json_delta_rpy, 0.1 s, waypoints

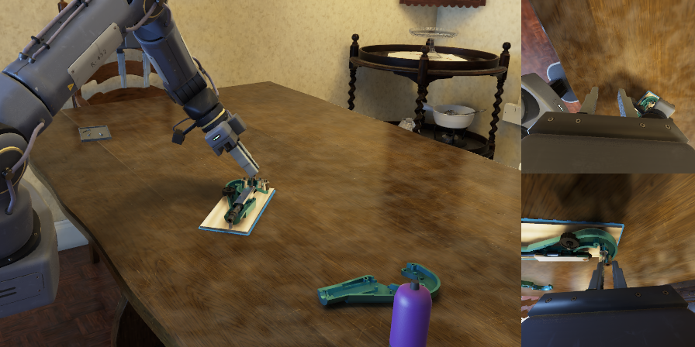R 599 -30 56, 49 -37 -79, 60 80 0, 14. L 431 171 221, -1 -1 -100, 94 -34 0, 36. Base. Camera -16 -1023 511, 50 78 -37, 84 -54 1

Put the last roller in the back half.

{"right": {"position": {"x": 0.1, "y": 1.1, "z": -5.3}, "rotation": {"roll": 0.4, "pitch": 0.2, "yaw": -0.1}, "grip": 0.00}, "left": {"position": {"x": 0.0, "y": 0.2, "z": -0.1}, "rotation": {"roll": -0.4, "pitch": 0.2, "yaw": 0.3}}, "base": {"forward": 0.0, "left": 0.4, "turn_left": 0.0}}
